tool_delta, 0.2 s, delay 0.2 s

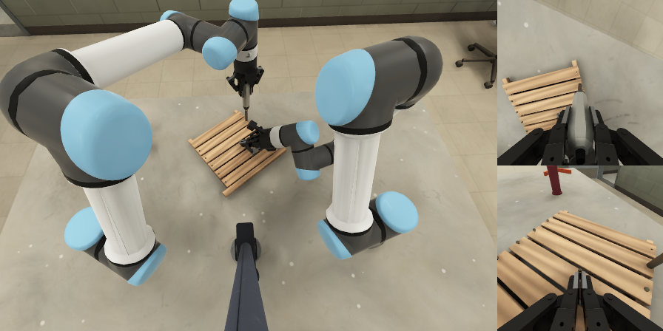R -12 792 501, -73 63 26, 33 0 94, 2. L -10 638 631, 1 100 0, 90 -1 43, 27. Camera 844, 0 89 45, 100 0 0

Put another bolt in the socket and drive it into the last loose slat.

R497500502500499500498 L500499505500500500490
